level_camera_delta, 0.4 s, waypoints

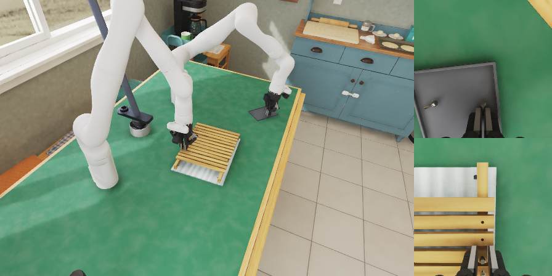R -62 816 840, 0 100 0, -94 0 33, 12. L 403 860 1184, -4 100 -1, 35 1 -94, 2. Camera 889, 4 67 74, 100 -5 0

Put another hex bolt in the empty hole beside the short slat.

R501475500 L498469500500501500499
